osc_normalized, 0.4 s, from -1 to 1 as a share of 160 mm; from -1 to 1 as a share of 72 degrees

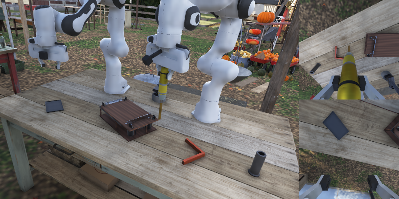R 560 -401 305, 0 0 -100, -26 97 0, 70. L 552 235 397, 0 0 -100, -40 -92 0, 33. Camera 1263 511 648, -82 -38 -43, -45 89 8

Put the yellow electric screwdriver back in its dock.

[0.000, -0.001, 0.000, 0.000, 0.000, 0.000, -0.75, 0.024, 0.585, 0.033, -0.001, 0.000, 0.111, 1.00]
